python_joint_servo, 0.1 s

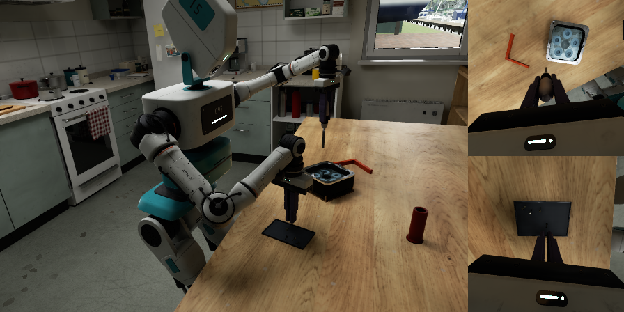R joints 52 11 -56 98 -127 115 173, 425 -39 39, 0 0 -100, -96 27 0, 6. L joints 111 69 -87 98 101 -111 16, 420 393 263, 0 -1 -100, -27 -96 1, 29. Torso joints 295. Base. Camera 707 -909 650, -45 80 -39, 88 47 -5
right.servo_j([0.915, 0.200, -0.975, 1.714, -2.216, 2.011, 3.011])
right.gripper.move(0.006)
left.servo_j([1.943, 1.197, -1.520, 1.706, 1.771, -1.940, 0.277])
left.gripper.move(0.029)
torso.move(0.295)
base.move(0.000, 0.000, 0.000)

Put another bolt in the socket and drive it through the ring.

right.servo_j([0.915, 0.200, -0.976, 1.714, -2.217, 2.009, 3.011])
right.gripper.move(0.008)
left.servo_j([1.944, 1.197, -1.519, 1.706, 1.772, -1.941, 0.277])
left.gripper.move(0.000)
